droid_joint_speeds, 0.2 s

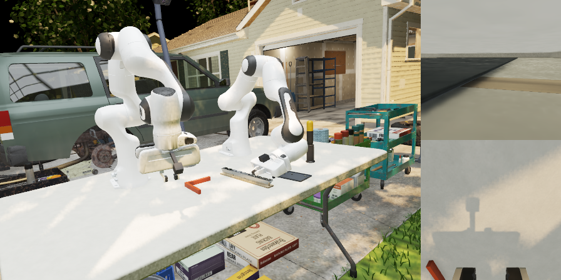R joints -5 13 -3 128 2 47 5, 570 -432 160, -13 4 -99, -26 -97 -1, 24. L joints 10 42 9 119 83 68 21, 501 33 45, -25 -92 -29, 96 -26 0, 6. Camera 1389 -882 447, -78 60 -19, 62 78 -8

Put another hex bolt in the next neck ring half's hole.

[0.00, 0.00, 0.00, 0.00, 0.00, 0.00, 0.00, 0.70, 0.00, 0.02, 0.00, -0.02, 0.00, 0.00, -0.01, 0.95]
